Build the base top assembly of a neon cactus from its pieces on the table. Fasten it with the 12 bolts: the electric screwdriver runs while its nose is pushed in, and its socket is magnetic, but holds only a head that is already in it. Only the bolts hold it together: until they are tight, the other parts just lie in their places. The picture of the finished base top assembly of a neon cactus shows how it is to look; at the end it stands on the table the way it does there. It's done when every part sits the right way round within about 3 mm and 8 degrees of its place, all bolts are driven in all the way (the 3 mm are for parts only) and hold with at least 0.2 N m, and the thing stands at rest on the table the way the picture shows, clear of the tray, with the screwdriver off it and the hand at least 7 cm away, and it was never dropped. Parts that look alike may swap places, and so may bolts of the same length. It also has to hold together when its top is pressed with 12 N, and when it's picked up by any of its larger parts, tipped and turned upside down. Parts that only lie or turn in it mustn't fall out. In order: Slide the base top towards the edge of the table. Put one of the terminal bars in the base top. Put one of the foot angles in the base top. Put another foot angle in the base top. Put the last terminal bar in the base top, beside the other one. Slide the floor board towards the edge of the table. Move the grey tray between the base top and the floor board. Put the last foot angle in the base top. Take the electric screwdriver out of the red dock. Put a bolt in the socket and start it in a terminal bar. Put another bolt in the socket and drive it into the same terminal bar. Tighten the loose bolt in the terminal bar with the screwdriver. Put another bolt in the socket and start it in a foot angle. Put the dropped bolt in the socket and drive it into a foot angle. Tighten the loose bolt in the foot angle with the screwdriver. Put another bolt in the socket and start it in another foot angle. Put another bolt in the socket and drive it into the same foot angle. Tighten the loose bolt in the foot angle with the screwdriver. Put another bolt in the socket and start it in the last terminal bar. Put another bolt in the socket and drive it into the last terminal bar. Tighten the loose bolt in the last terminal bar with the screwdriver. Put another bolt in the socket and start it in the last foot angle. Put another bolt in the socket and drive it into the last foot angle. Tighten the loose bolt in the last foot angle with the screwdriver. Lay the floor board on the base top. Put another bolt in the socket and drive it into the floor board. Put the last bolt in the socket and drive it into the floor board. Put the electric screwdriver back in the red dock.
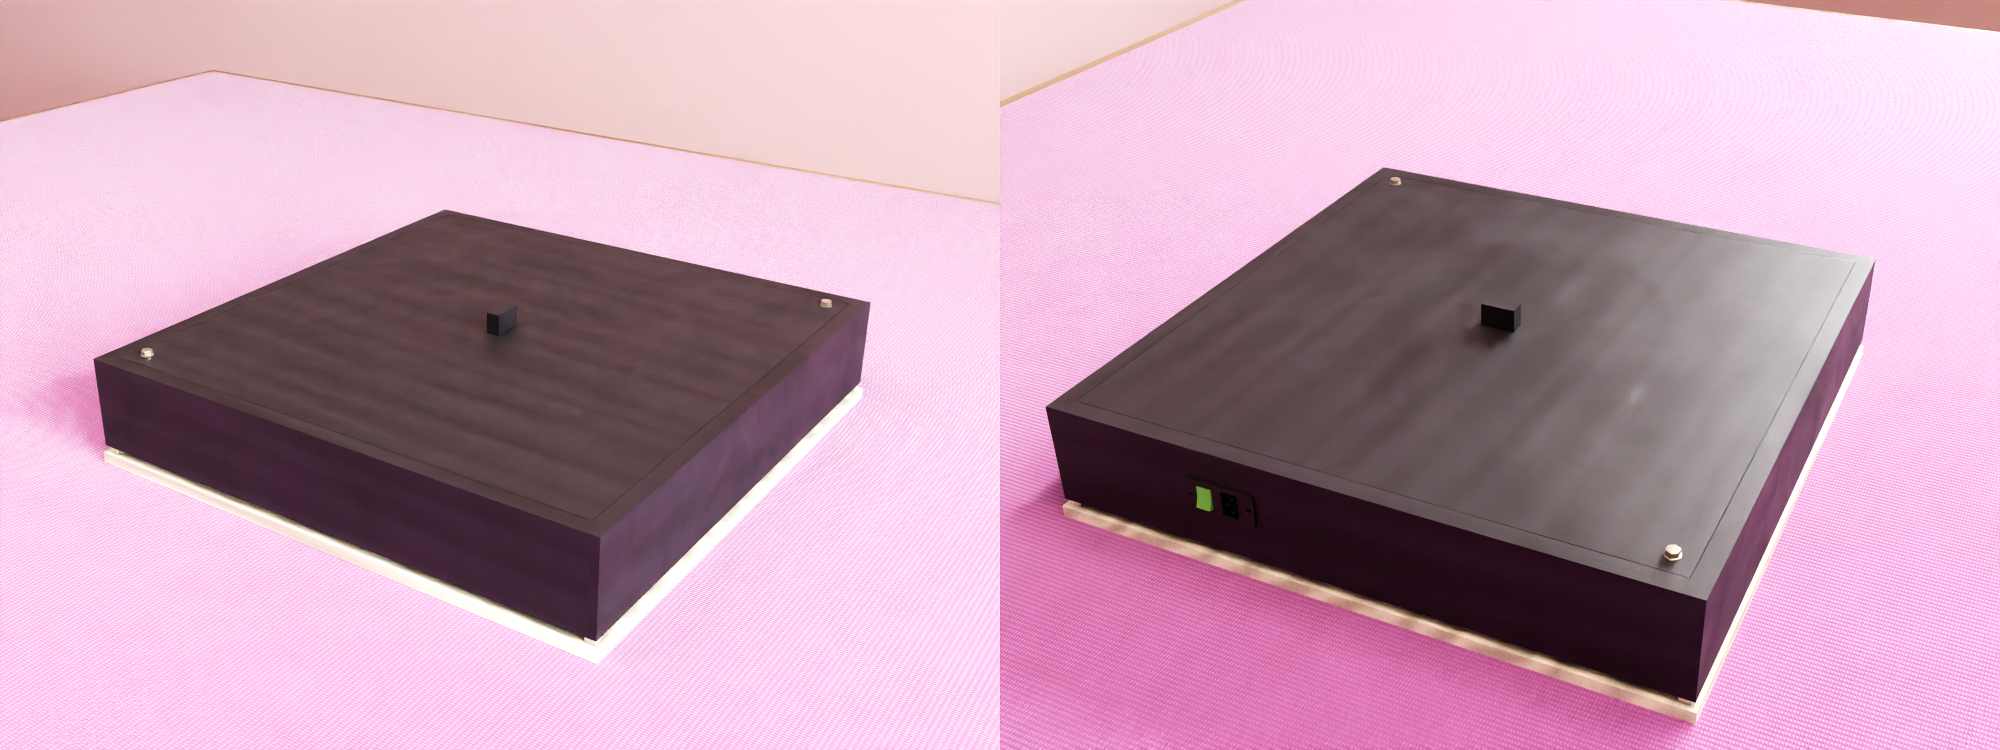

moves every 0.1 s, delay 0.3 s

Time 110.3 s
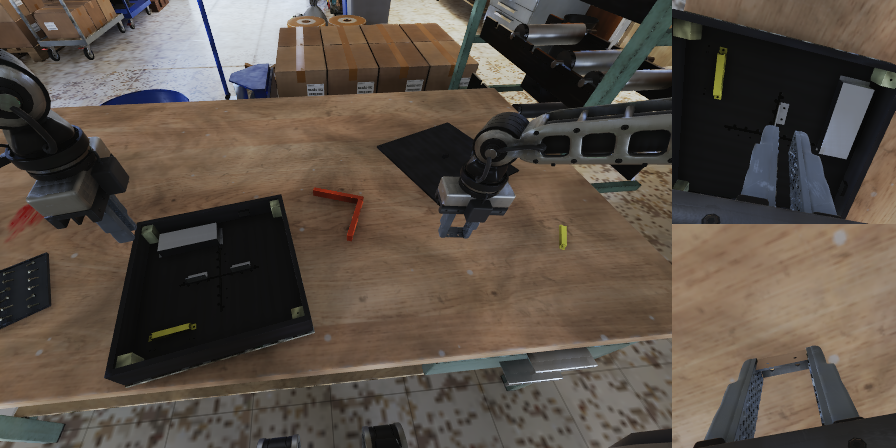C550 R552613337500600500600500494035e602527296 L416581319499600500473500596010e374519260 E495550

R460485481 L492489497
R460485483e476490514
R467488486 Le501497500
R477492491 L500500500
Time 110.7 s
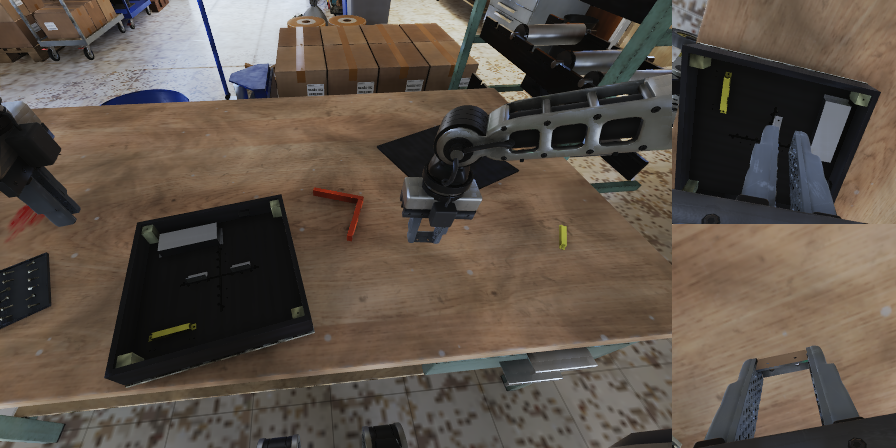C550 R534606330500600500600500494035e595524302 L408571316499600500473500596010e372519254 E495550

R488496495
hold
hold
R500500500
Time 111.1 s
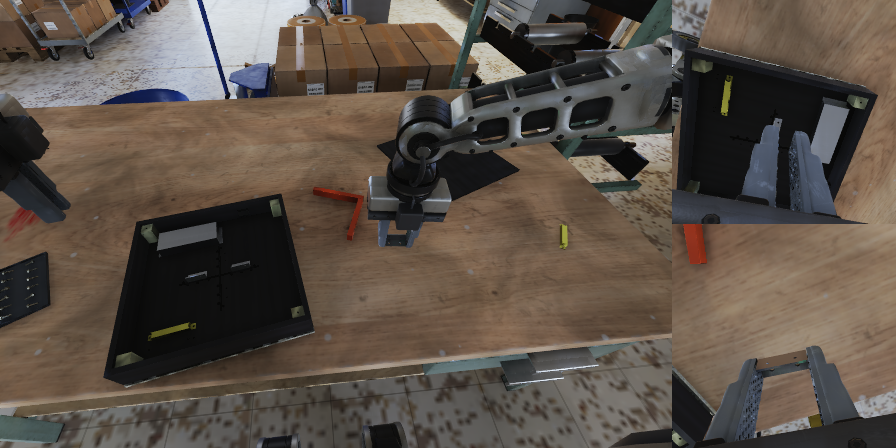C550 R523602325500600500600500494035e588521306 L408571316499600500473500596010e372517254 E495550

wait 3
R499500501 L498500499 B500500507
R493500502500498500500 L494500494500498500500 B500500521
R484500503500495500500 L486500486500496500500 B500500538
R478500503500494500500 L481500480500494500500 B500500552
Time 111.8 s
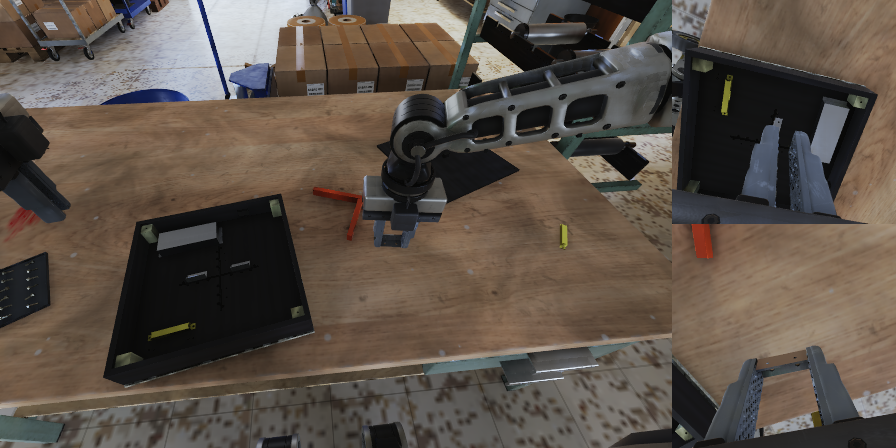C550 R523602325500600500600500494035e587521306 L408571316499600500473500596010e372517254 E495550

R477500503501494500500 L480500478500494500500 B500500562
R480500502501495500500 L484500481500495500500 B500500568
R485500502500496500500 L488500485500496500500 B500500571
R491500501500497500500 L493500491500497500500 B500500570
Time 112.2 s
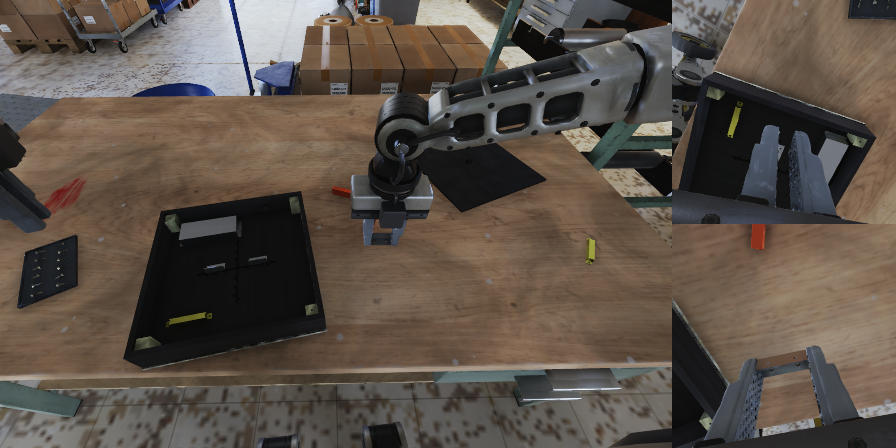C550 R516602327500600500600500500035e578522311 L402571310499600500467500594010e369521242 E495550

R497500500 L498500497 B500500564
R504499500500501500500 L504500504499501500500 B500500554
R512500499500503501500 L509500511499503500500 B500500541
R518500498500505501500 L514500517500505501500 B500500526
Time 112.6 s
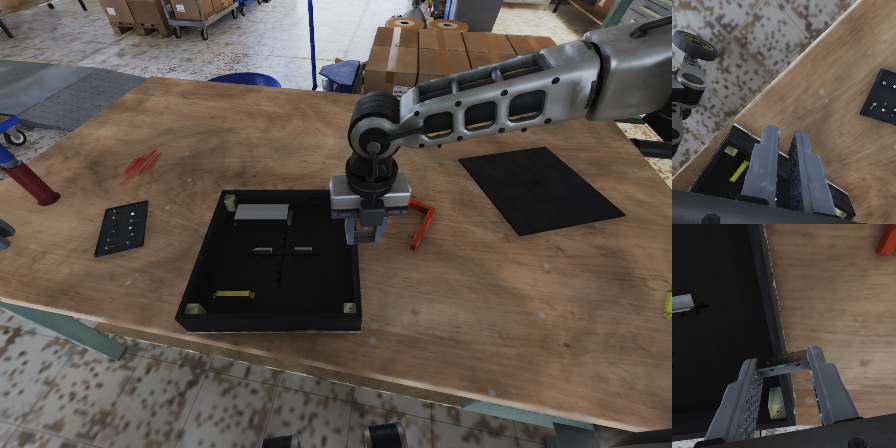C550 R511602327500600500600500506035e574522312 L398571305499600500462500592010e368524237 E495550

R522500497500506500500 L518500521500506501500 B500500511
R523500497500506500500e518495491 L520500521500506500500
R520501497500505500500 L517500518500505500500e507489521
R512500497500504500500 L510500511500504500500
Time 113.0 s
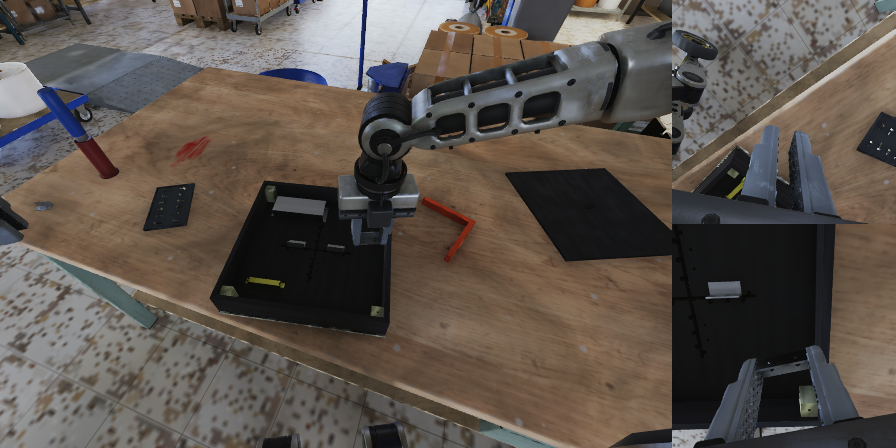C550 R517602326500600500600500500035e583522308 L403571311499600499468500595010e370520248 E495550

R505499498 L504499505
L501500501
hold
hold
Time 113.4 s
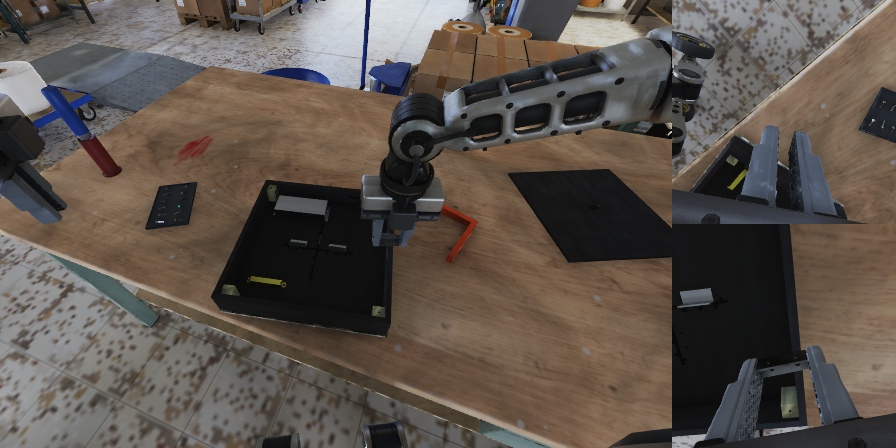C550 R523602325499600500600501494035e587520306 L408571316499600499473500596010e372517254 E495550

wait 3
E491500
E470500
E449500
E442500
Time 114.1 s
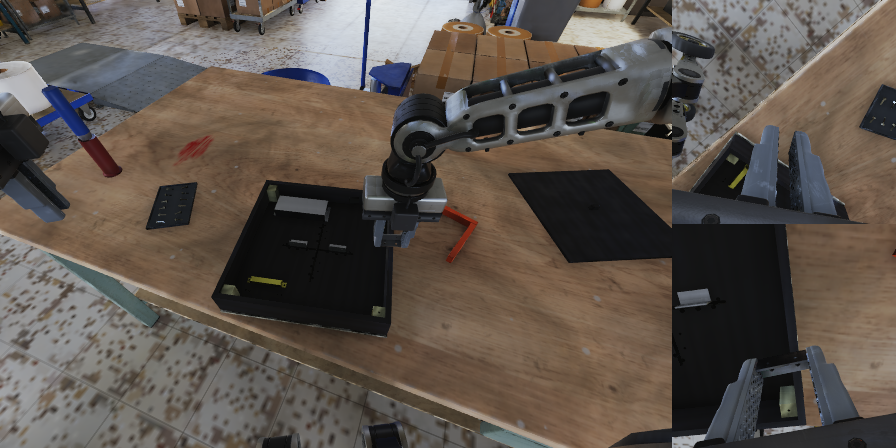C550 R521601326500600500600500496035e586520307 L407570315499600499472500596010e372517252 E494550

E457500
hold
hold
hold
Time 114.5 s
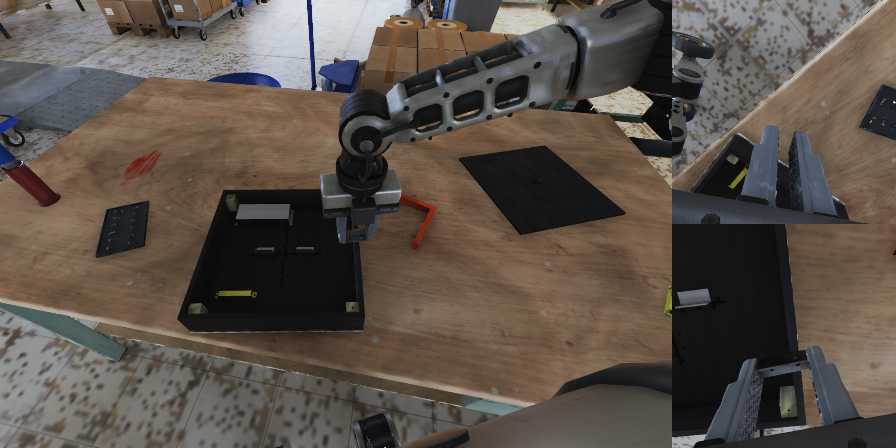C550 R503601328500600500599500515035e570520323 L393570295499600499453500589010e371517227 E482550

hold
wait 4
R497498502500498500500
R492497504500494500500
R484498507500486500500
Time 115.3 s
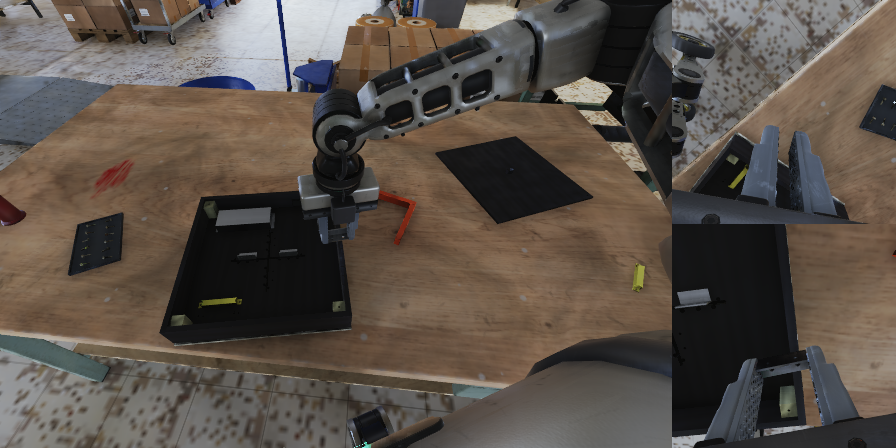C550 R500601329500600500598500518035e567520325 L391570292499600499451500587010e371517223 E480550

R478501509500478500500
R475504511500473500500
R474506512500470500500
R473506512500468500500
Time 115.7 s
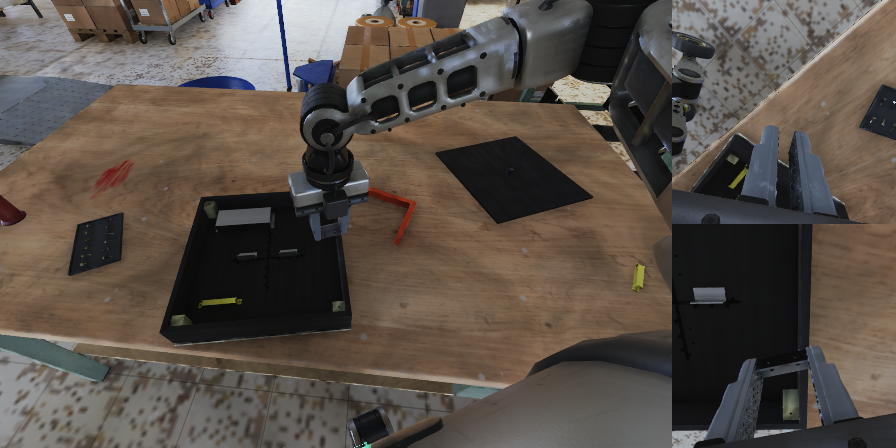C550 R492601332500600500591500542035e561521326 L391570292499600499451500587010e371517223 E480550

R473505512501468500500
R473505512501468501500
R474506513500468501500
R474506513500468500500
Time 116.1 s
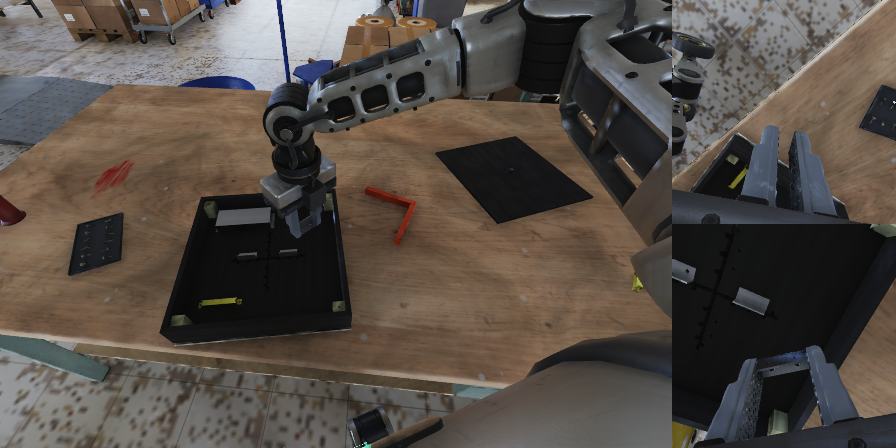C550 R481604337500600500563500578035e550525328 L391570292499600499451500587010e371517223 E480550

R473506513500468500500
R475509511500469500500
R479513509501471501500
R486523506501478501500
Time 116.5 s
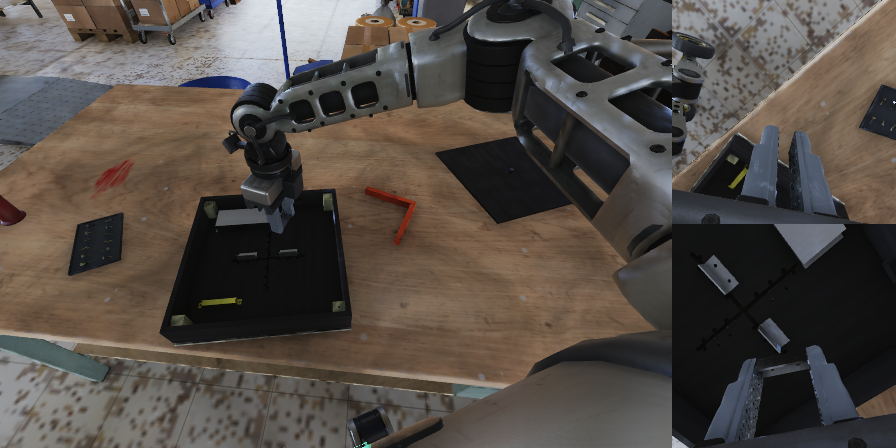C550 R471606342500600499526500597035e538530327 L391570292499600499451500587010e371517223 E480550

R493530504500486500500
R497529502500493500500
R499522501
R499512500
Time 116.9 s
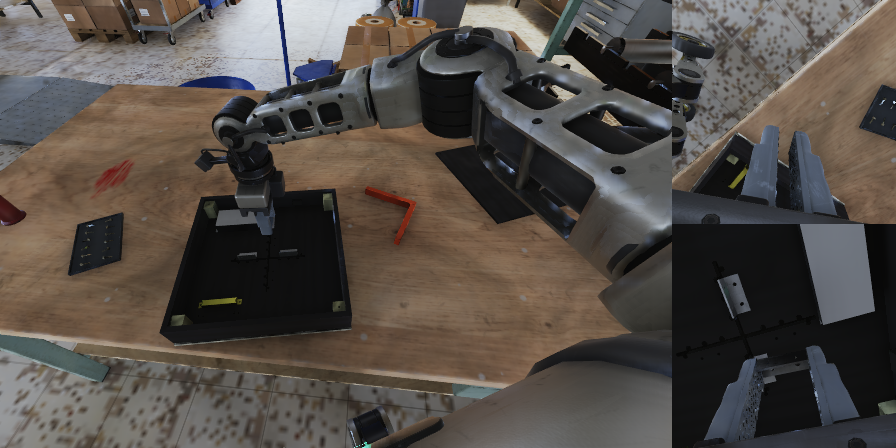C550 R465615345500600500493500600035e530537325 L391570292499600499451500587010e371517223 E480550

hold
hold
hold
hold
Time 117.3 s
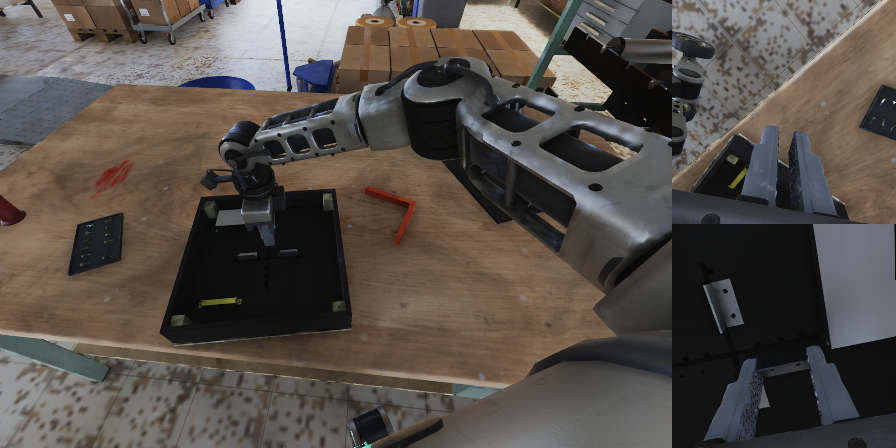C550 R464621345500600500491500600035e529540324 L391570292499600499451500587010e371517223 E480550

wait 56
R501501500
R501504500
R501507500
R502509500
R502509500
R502509500
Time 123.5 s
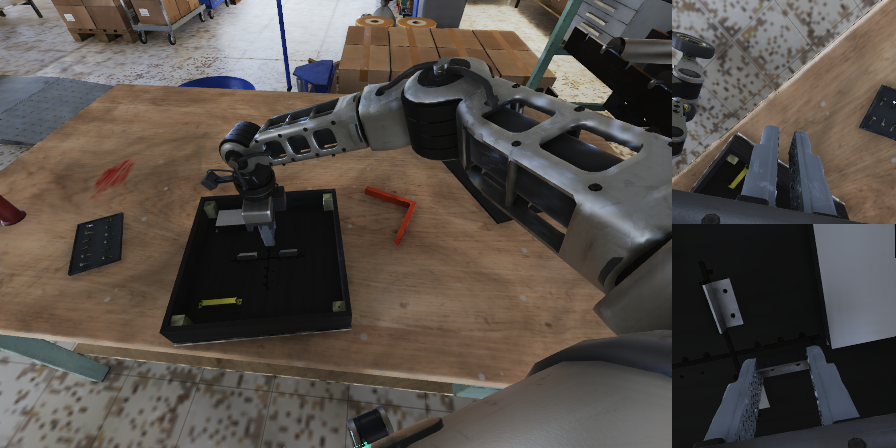C550 R465622345500600500492500600035e529541324 L391570292499600499451500587010e371517223 E480550

R501507499500500501500
R500505499
R500503500
R500503500
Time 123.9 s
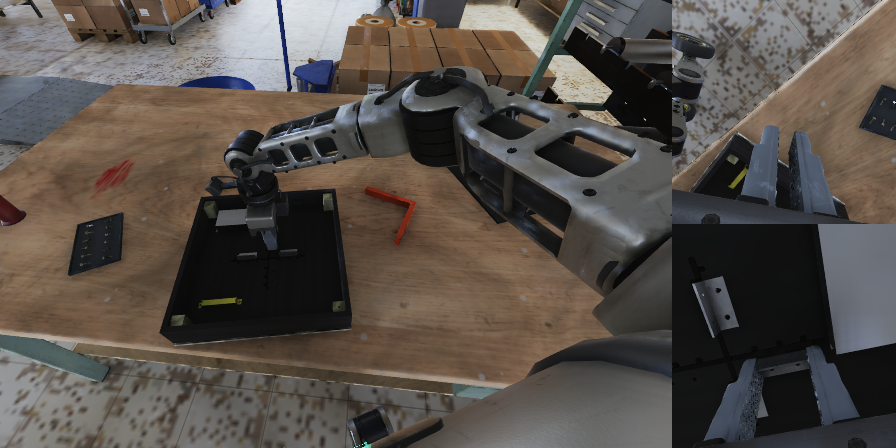C550 R465626345500600500492500600035e529543324 L391570292499600499451500587010e371517223 E480550

hold
hold
hold
hold
hold
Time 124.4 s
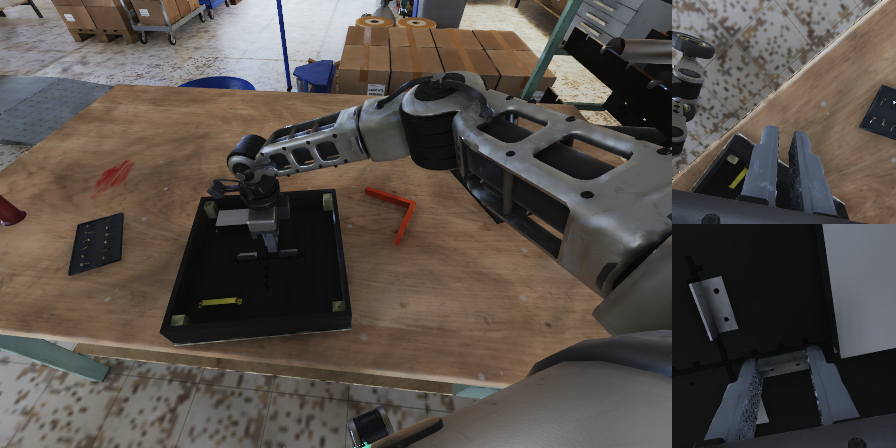C550 R465626345499600500492500600035e529544324 L391570292499600499451500587010e371517223 E480550

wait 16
R500502500
R500501500
R500500500
R500499499500500500514
R500499499500500500513
hold
hold
R500499501
R500496501
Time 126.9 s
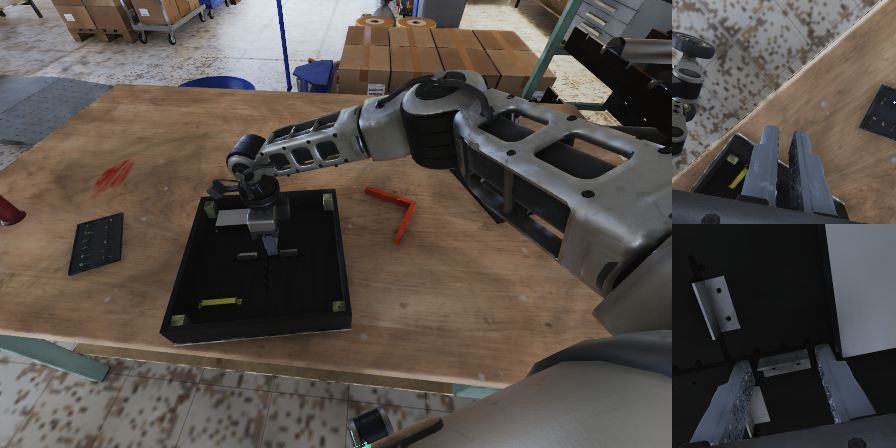C550 R465626345499600500492500600048e529543324 L391570292499600499451500587010e371517223 E480550

R500490500500501500500
R500480500500505500500e503484503
R501471501500511500500
R505466501500519500500
R512466499500525500504
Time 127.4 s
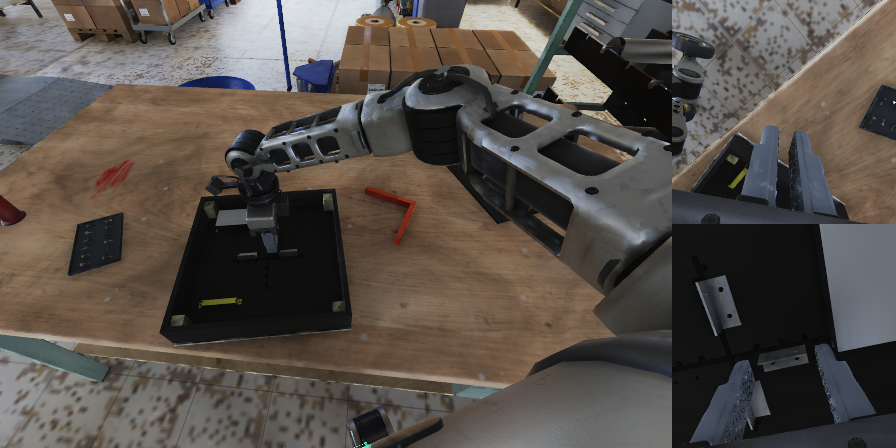C550 R466620345499600500497500600048e530540325 L391570292499600499451500587010e371517223 E480550

R525476497500529499500
R538488495499531499500
R547496495499532500500
R550499495499532500505
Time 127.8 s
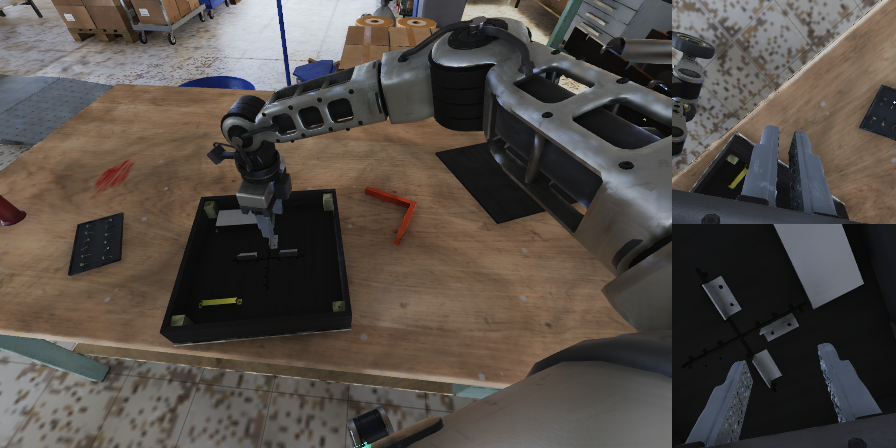C550 R471609345499600501528500596052e538531327 L391571292499600499451500587010e371517223 E480550

R550501495499532500500
R550502495500531500500
R551501496500531499500
R552501497499532499505e545494488
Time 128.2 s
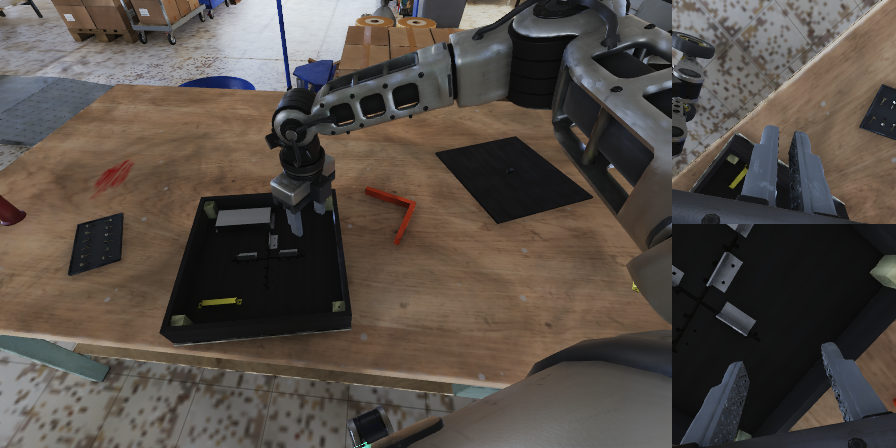C550 R494608342499600500573501568057e558527328 L391571292499600499451500587010e371517223 E480550

R551501497499532500500
R551501496499531500500
R551501496500531499500
R551502495500531499504
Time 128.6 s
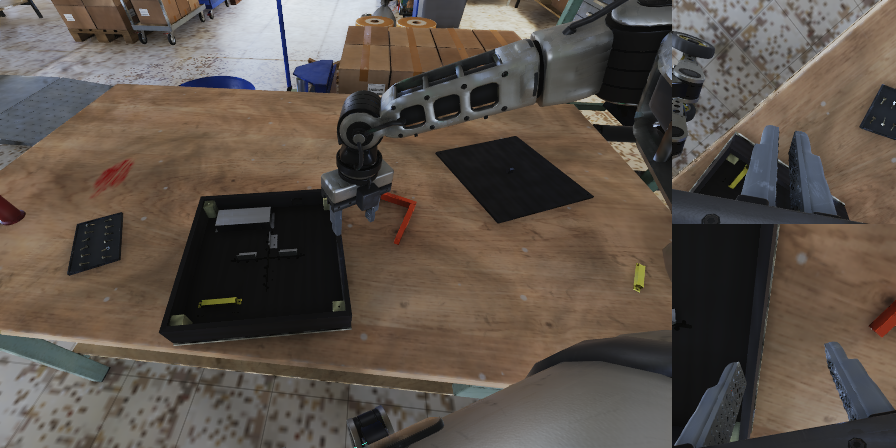C550 R513607340499600500594501534062e578524322 L391570292499600499451500587010e371517223 E480550

R551502495500531500500e541501472
R552502495499531500500
R552501495499531500500
R552501495499531499505
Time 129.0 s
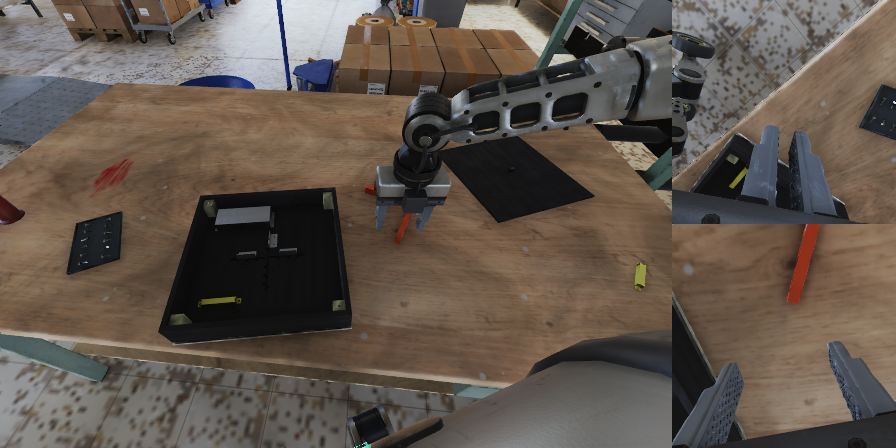C550 R535608338499600500599501488066e597525311 L391570292499600499451500587010e371517223 E480550

R550501495500531499500
R550501496500531499500
R551501496500531499500
R552501497500532500505
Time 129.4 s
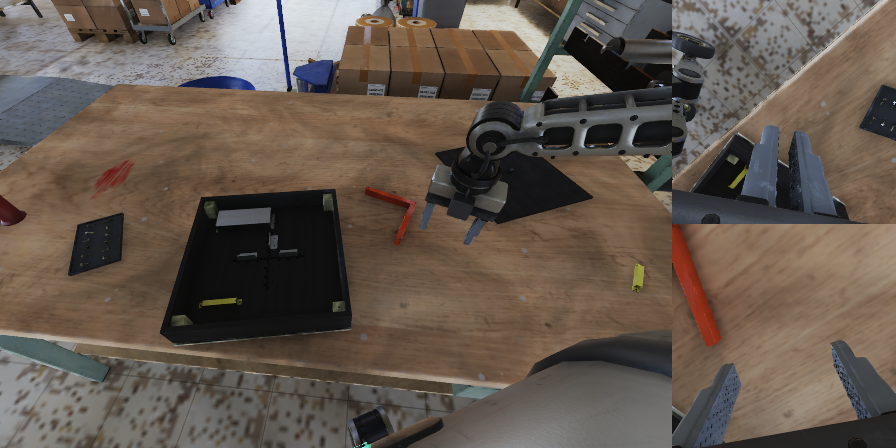C550 R557609335499600500583501445071e612529295 L391571292499600499451500587010e371517223 E480550

R553500496500532500500
R553500496500531499500
R552501495499531499500
R550502495499531500504
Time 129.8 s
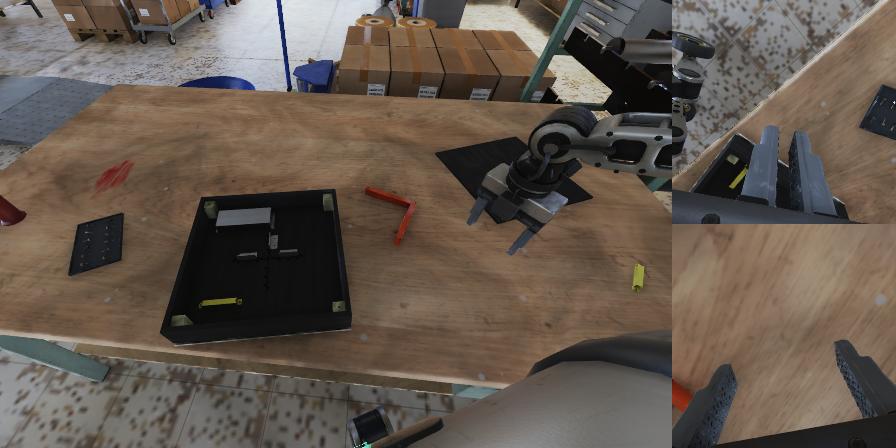C550 R582609333499600501544501410076e620533277 L391571292499600499451500587010e371517223 E480550

R549502495500531500500
R549501495500531499500e503507478
R550500495500531499500
R550499496500531500504
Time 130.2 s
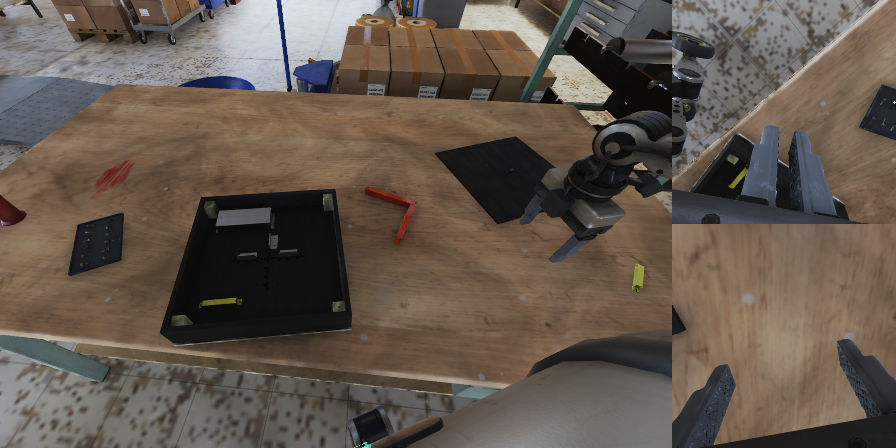C550 R601610331499600500505500400080e623536265 L391571292499600499451500587010e371517223 E480550

R552500495500530500500
R552500496500528499500
R551501496500522499500e500503499
R550501497500515499500
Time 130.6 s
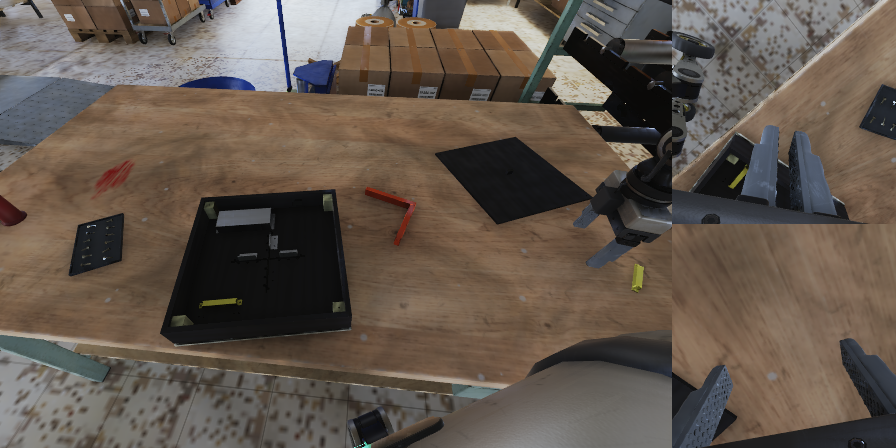C550 R622610329499600500460500408084e624538259 L391571292499600499451500587010e371517223 E480550

R550502496500507500500
R547505496
R537514496e498501514
R525522497500500499500
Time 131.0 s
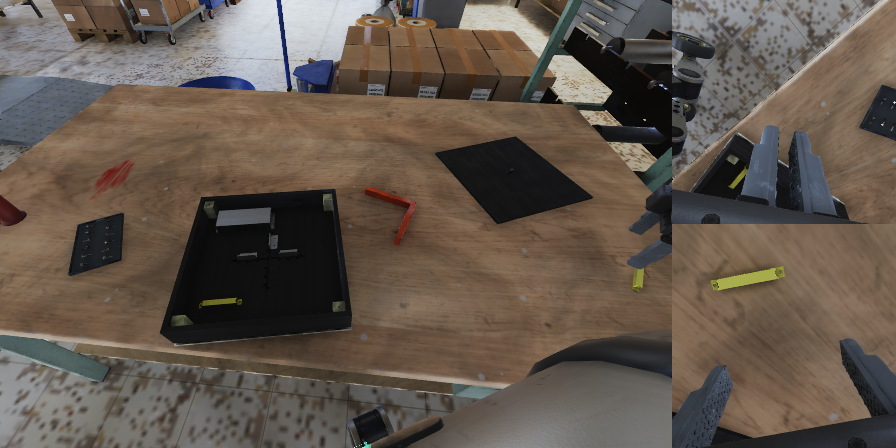C550 R644610327499600500439500420084e623538260 L391571292499600499451500587010e371517223 E480550

R513522499
R505517500
R500510500
hold
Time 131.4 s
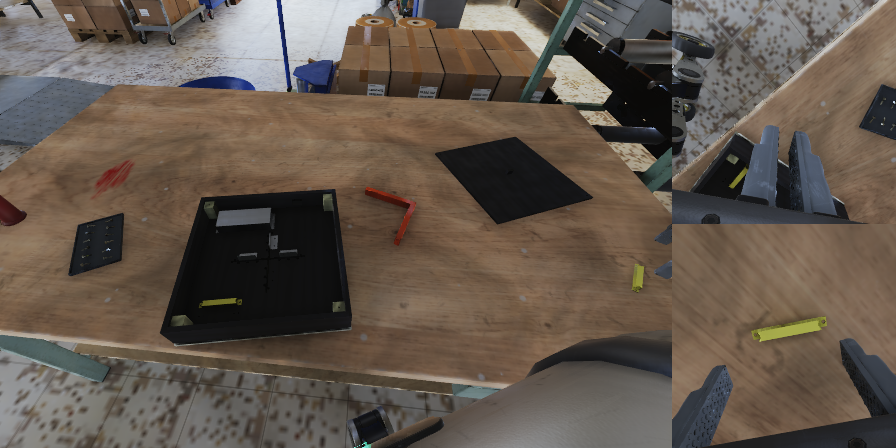C550 R656619325500600500439500421084e623538266 L391571292499600499451500587010e371517223 E480550

hold
hold
hold
hold
hold
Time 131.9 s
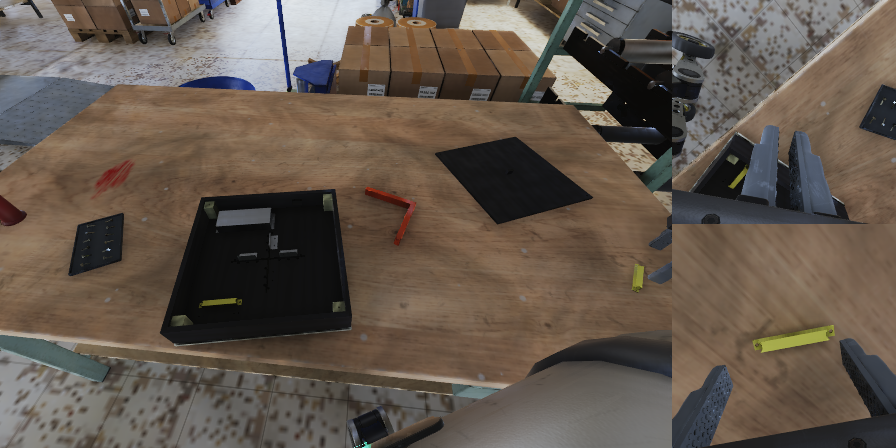C550 R656621325500600500439500420084e622538267 L391571292499600499451500587010e371517223 E480550

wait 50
R500500500500500500495
R499504499
R498508497500501500500
R497512495500502500500e500495502
R497514495500502500500
R498514497
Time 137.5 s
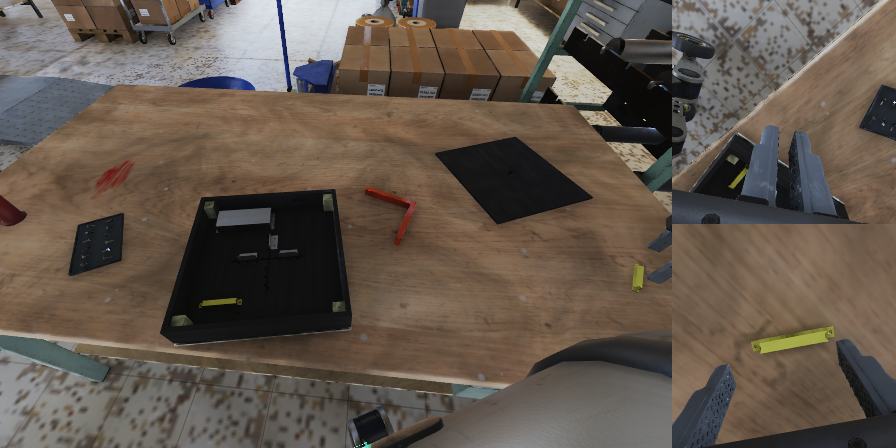C550 R655622324500600500439500421079e622538267 L391571292499600499451500587010e371517223 E480550

R499513499
R500511500e498496510
R500509500
R500506500
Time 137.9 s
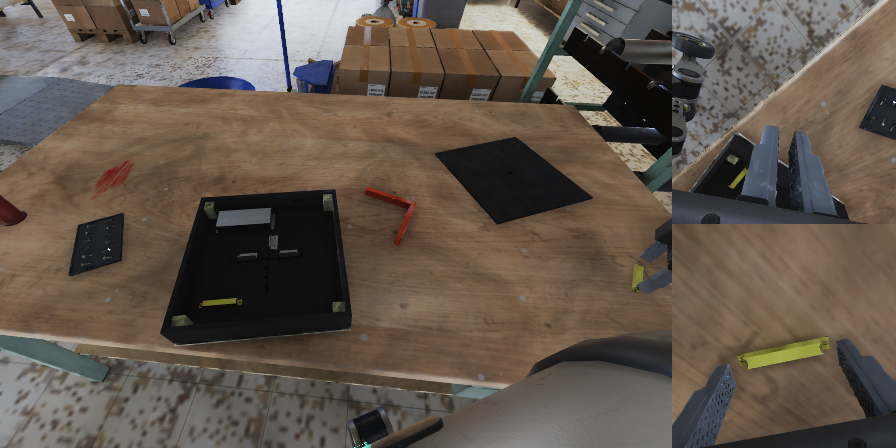C550 R654629323500600500437500422079e622536270 L391571292499600499451500587010e371517223 E480550

R500503501
hold
hold
hold
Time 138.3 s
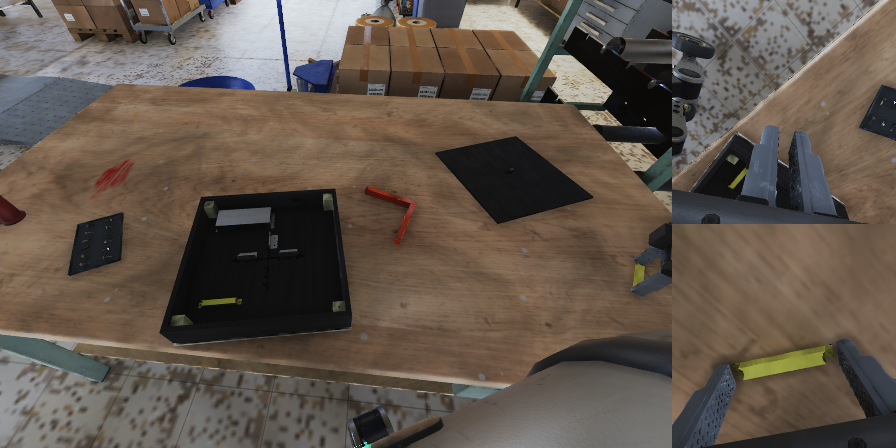C550 R654631323500600500438500422079e621535273 L391570292499600499451500587010e371517223 E480550

R500500499500501500471
hold
R500500500500500500500
hold
hold
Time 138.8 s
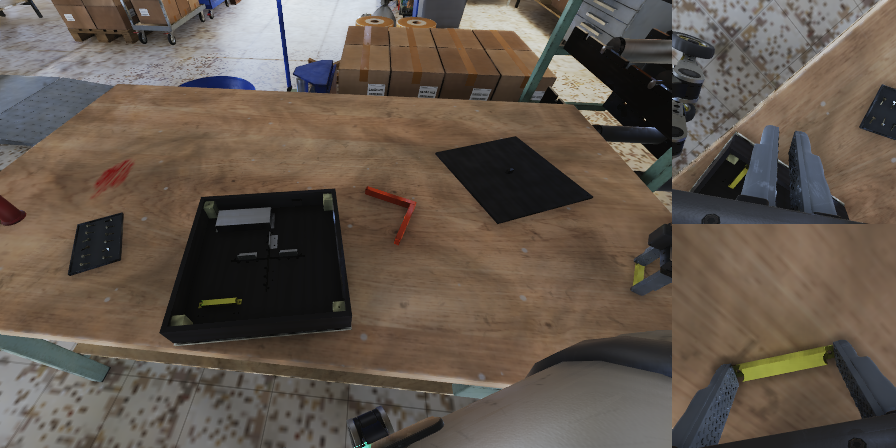C550 R655631323500600500437500422063e621535273 L391570292499600499451500587010e371517223 E480550

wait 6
R500497500
R499490500e502496494
R500479500
R500465501
R498458500500498500500
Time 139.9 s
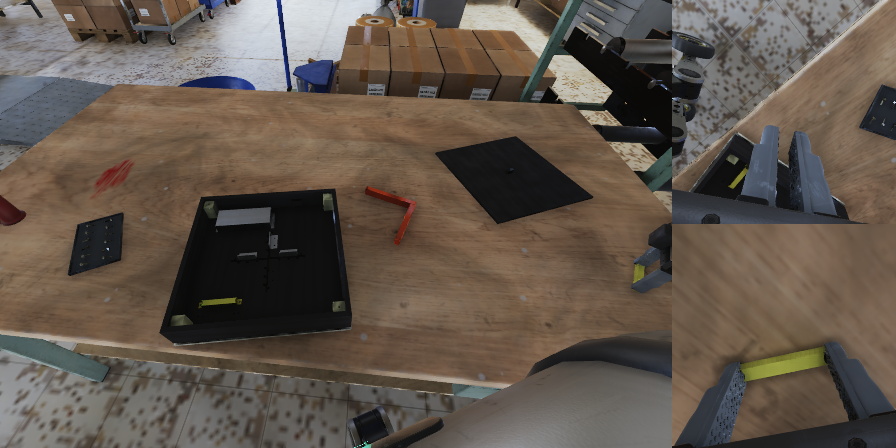C550 R654630323500600500437500422062e622535272 L391571292499600499451500587010e371517223 E480550

R492458500500494500500
R482467499500490500500
R469480496499485500500
R458491494499482500500
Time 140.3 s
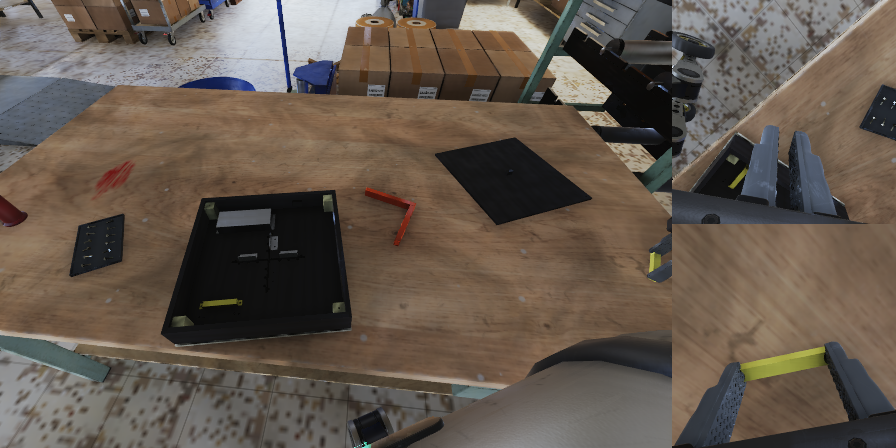C550 R653614323500600501440501420062e624534262 L391572292499600499451500587010e371517223 E480550

R452497493500481500500
R450499493500481501500
R449500493500481501500
R449501494500481501500
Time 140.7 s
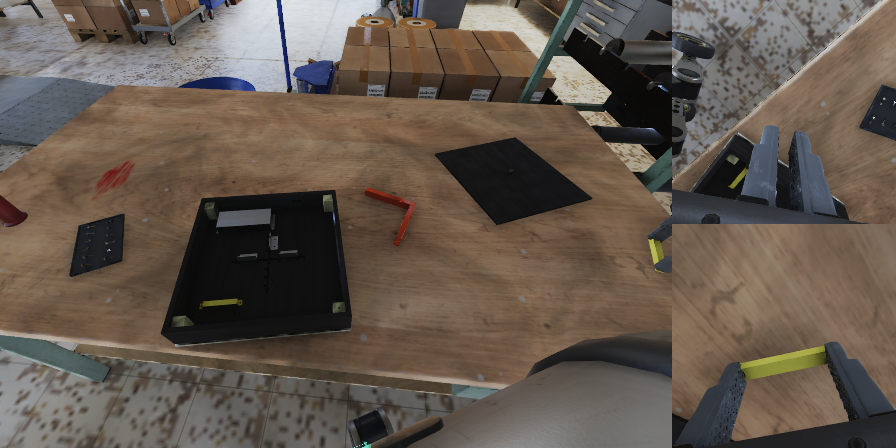C550 R640608322501600500458500409062e624532253 L391571292499600499451500587010e371517223 E480550

R449501494500480501500e500501499
R450501494499480501500
R450500494499481500500
R449499494500481500500
